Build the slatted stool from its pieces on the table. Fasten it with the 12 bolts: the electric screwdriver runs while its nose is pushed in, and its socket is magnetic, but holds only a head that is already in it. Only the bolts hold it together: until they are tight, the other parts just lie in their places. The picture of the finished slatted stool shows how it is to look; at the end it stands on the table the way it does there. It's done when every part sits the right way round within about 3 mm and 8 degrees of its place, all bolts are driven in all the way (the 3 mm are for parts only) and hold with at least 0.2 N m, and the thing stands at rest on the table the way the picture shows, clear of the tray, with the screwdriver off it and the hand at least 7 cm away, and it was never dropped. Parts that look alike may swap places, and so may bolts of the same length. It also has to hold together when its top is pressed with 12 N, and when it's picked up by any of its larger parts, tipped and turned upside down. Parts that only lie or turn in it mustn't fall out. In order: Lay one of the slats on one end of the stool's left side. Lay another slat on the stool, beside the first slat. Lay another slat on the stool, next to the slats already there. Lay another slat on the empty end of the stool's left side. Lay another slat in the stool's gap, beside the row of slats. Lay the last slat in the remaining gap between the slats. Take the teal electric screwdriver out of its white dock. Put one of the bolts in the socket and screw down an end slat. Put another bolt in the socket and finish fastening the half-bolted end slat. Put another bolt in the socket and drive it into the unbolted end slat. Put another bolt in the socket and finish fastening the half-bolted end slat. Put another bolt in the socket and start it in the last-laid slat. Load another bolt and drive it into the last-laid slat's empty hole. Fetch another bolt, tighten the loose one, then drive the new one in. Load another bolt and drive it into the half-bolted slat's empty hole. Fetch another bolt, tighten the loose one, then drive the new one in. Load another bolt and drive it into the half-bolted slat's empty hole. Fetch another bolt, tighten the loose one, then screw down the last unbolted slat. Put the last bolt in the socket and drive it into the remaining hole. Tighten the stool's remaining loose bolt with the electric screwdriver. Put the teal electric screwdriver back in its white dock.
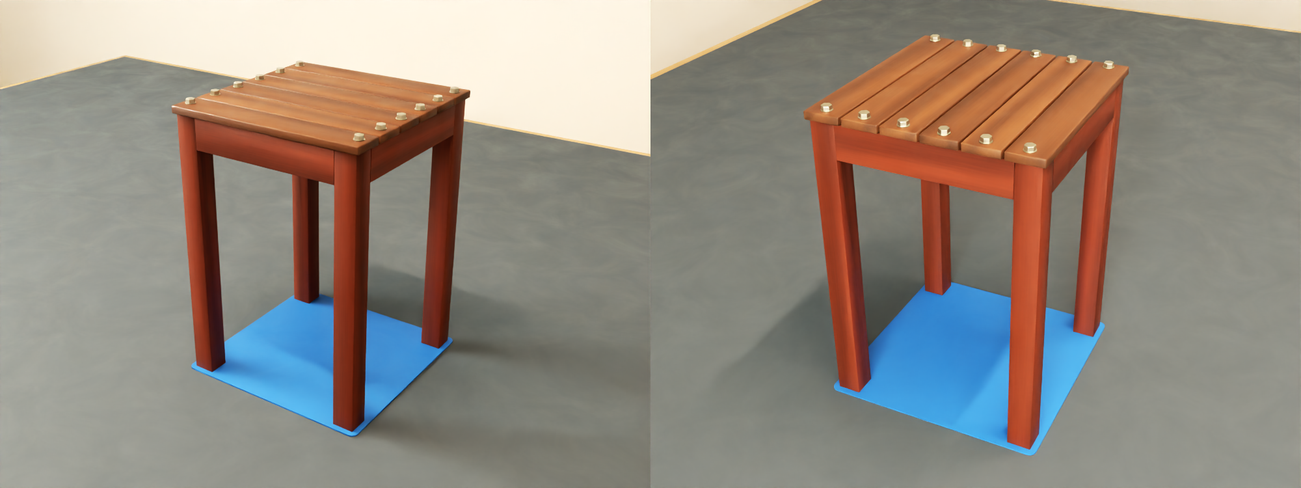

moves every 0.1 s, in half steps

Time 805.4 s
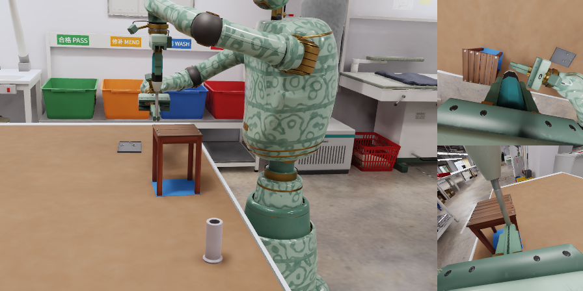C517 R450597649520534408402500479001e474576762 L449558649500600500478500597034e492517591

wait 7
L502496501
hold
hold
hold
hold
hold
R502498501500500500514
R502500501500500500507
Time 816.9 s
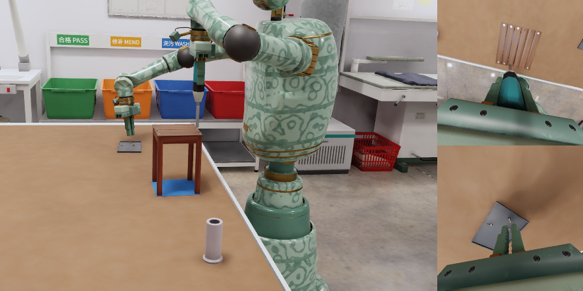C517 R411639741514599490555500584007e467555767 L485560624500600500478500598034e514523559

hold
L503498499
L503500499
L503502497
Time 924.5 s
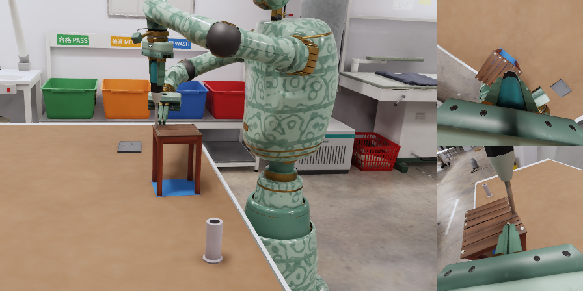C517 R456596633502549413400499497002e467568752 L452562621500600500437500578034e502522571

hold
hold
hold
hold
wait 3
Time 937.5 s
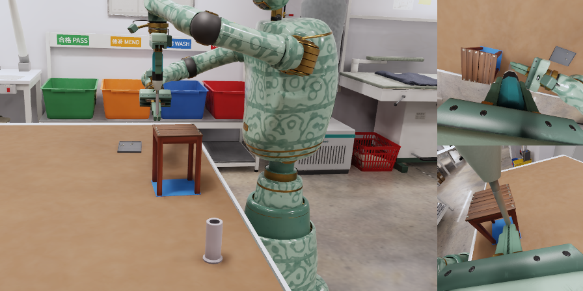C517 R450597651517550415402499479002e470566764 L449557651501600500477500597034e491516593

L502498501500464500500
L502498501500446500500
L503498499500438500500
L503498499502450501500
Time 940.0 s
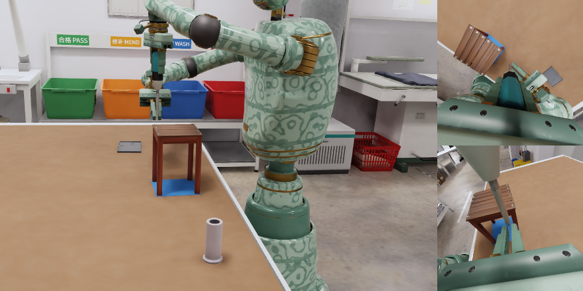C517 R450597652517550415402501481007e470566765 L450557650500600500437500578034e490519593

R488506536512518479500 L519484491
R481514551518532464500 L534484483
R474524563526546446500 L551490470
R468532567531556435500 L563494463
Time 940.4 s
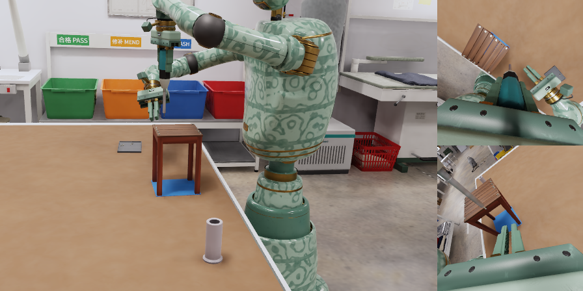C517 R445601664512558420406532509007e471563771 L457555646500600500437500578034e493518587

R465540568533562432500 L567494458
R467540568533566432500 L570494457
R471540570532570433500 L572496458
R471538568531574437500e503474519 L573496460498500499500
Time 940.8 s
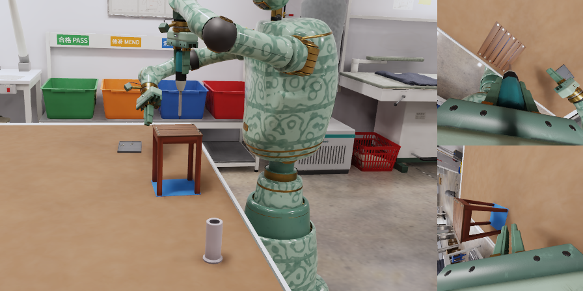C517 R438610678507571430447562558007e473559776 L472555637500600500437500578034e500519575

R471538570529576441500 L570494461
R470536572528578442500 L564494465
R471536575527580444500 L547498473
R472536573526584448500 L530498483
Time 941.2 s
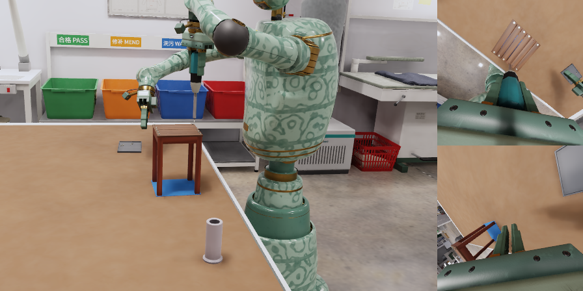C517 R432618693502582443515557581007e474555780 L483554631500600500437500578034e507520566

R472534573524586452500 L514498493
R470534572524588456500
R468534571523590460500
R468536571522592462500
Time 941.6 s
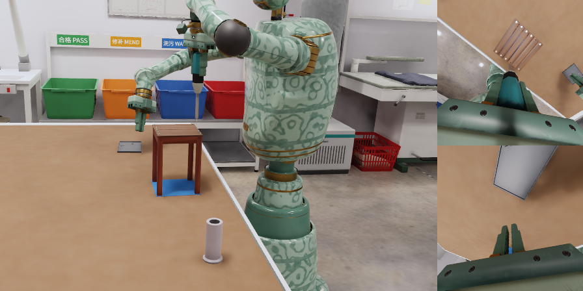C517 R425625708497590457576530558007e475554782 L484554630500600500437501578034e508521565

R468536571520594465500
R468536571518594471500
R469536569515596476500
R467534568514598480500
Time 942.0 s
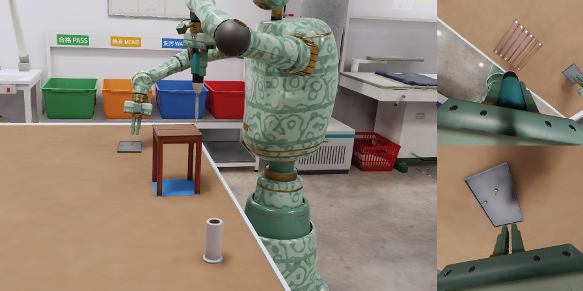C517 R418633723492596472600507496007e475555782 L484554630500600500437500578034e508521565

R468532567515594482500
R475528561514584484500e493502490
R482522545509562489500
R489514530505540494500
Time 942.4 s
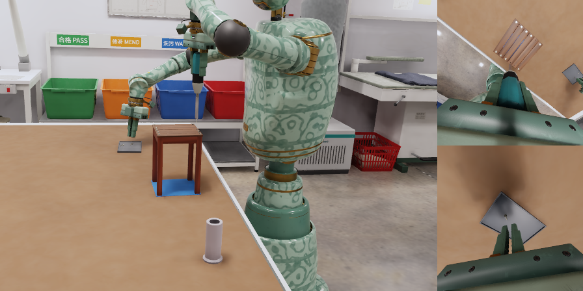C517 R413639734490598484584500446007e474556780 L484554630500600500437500578034e508521565

R496506514503520497500
R500500504
hold
hold
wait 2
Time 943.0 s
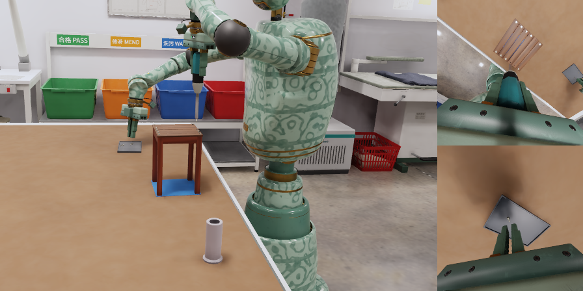C517 R413639735490599486581500441007e474557780 L484554630500600500437500578034e508521565

hold
hold
hold
hold
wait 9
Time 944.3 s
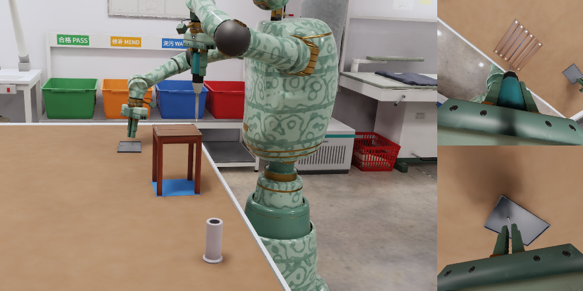C517 R413639735490599486581500441007e474557780 L484554630500600500437500578034e508521565

hold
hold
hold
hold
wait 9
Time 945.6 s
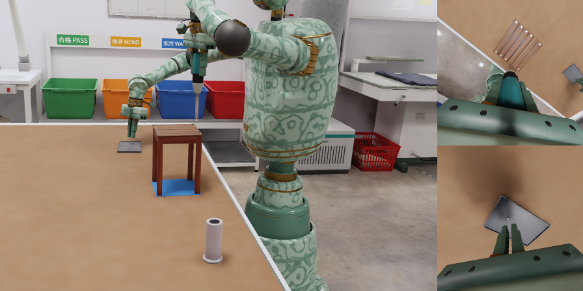C517 R413639735490599486581500441007e474557780 L484554630500600500437500578034e508521565

hold
hold
hold
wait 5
L502502501
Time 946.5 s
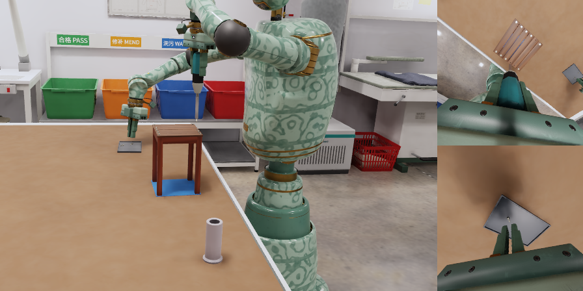C517 R413639735490599486581500441007e474557780 L484554630500600500437500578034e508521565

L500510500
L498516499
L498518499
L500514500
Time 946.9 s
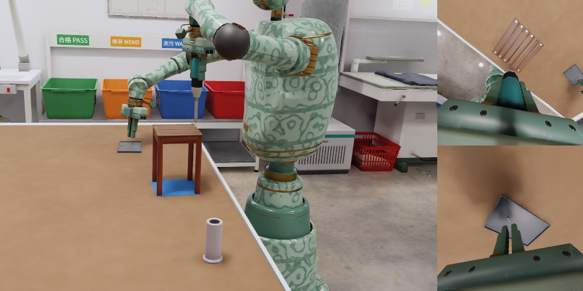C517 R413639735490599486581500441007e474557780 L483558630500600500437500578034e508523565

hold
hold
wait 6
L503500499
L501502498
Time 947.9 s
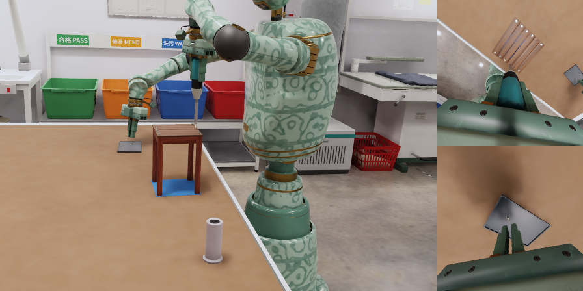C517 R413639735490599486581500441007e474557780 L484559630500600500437500578034e508524564

hold
L500498500
hold
L503498499
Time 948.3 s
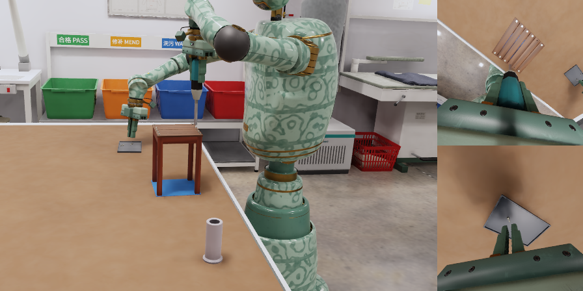C517 R413639735490599486581500441007e474557780 L483560630500600500437500578034e508524564

hold
L502498501
hold
hold
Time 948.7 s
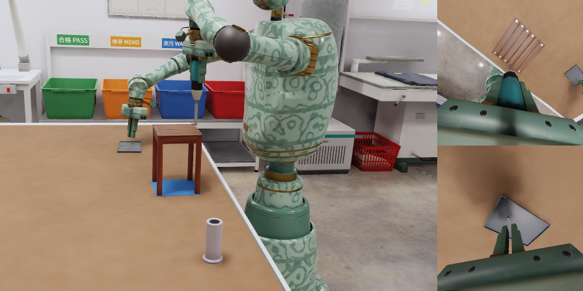C517 R413639735490599486581500441007e474557780 L483560630500600500437500578034e508524564

L500498500
hold
hold
L502498501
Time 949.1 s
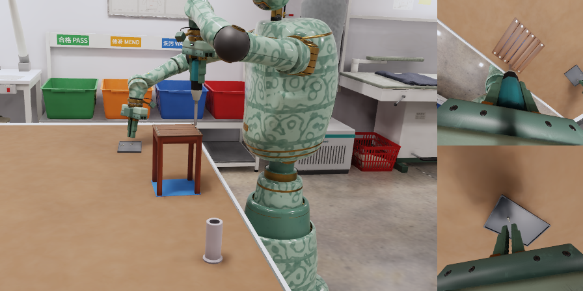C517 R413639735490599486581500441007e474557780 L483560630500600500437501578034e508524564

hold
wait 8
L503498499
L503500499
L502502501
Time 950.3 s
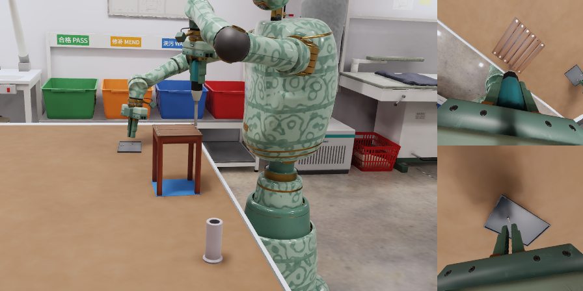C517 R413639735490599486581500441007e474557780 L483561630500600500437500578034e508525564

hold
L502500501
L503500499
hold
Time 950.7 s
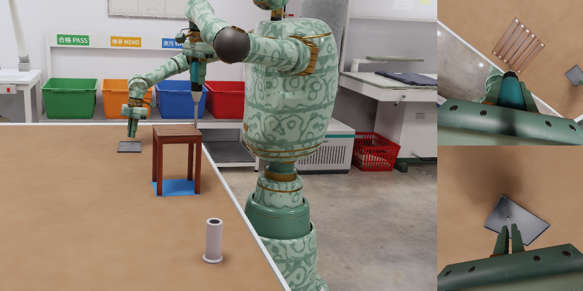C517 R413639735490599486581500441007e474557780 L484561630500600500437500578034e508525564

hold
hold
hold
hold
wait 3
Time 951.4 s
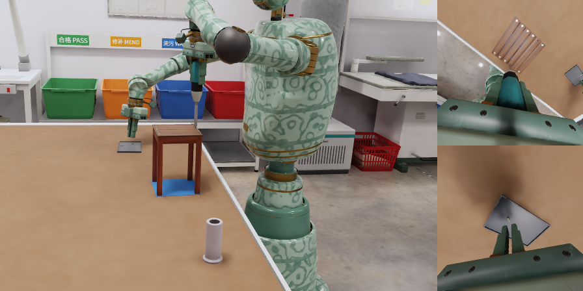C517 R413639735490599486581500441007e474557780 L484561630500600500437500578034e508525564

hold
L502498495
hold
L502498501
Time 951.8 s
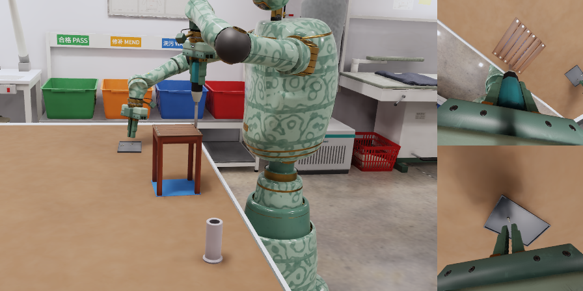C517 R413639735490599486581500441007e474557780 L484561629500600500437500578034e509525563

hold
L498496499
hold
L503498497
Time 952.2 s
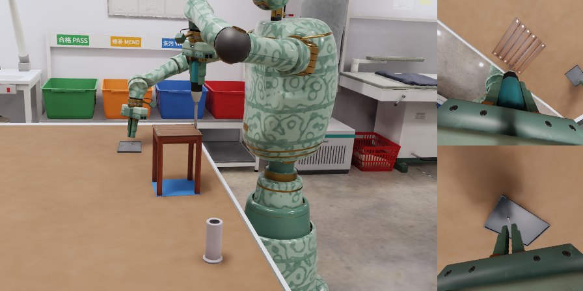C517 R413639735490599486581500441007e474557780 L483561629501600500437500578034e508525564

L506498501
L501498503
L498498504
L500498500
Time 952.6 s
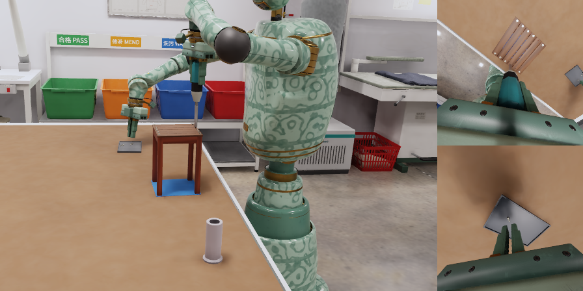C517 R413639735490599486581500441007e474557780 L484561629500600499437501578034e508525564

L503498499
hold
hold
hold
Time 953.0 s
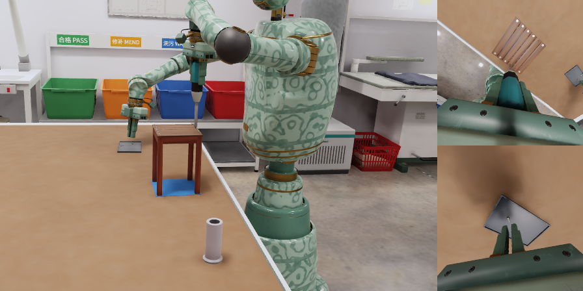C517 R413639735490599486581500441007e474557780 L484561629500600500437500578034e508525564

hold
hold
hold
hold
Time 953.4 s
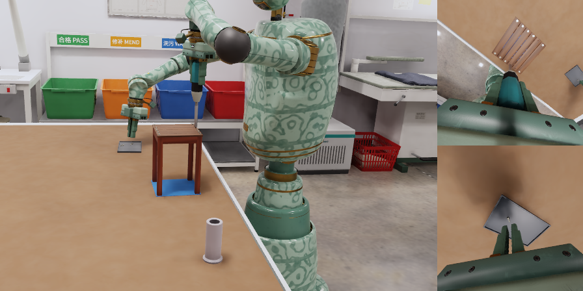C517 R413639735490599486581500441007e474557780 L484561629500600500437500578034e508525564

hold
hold
hold
hold
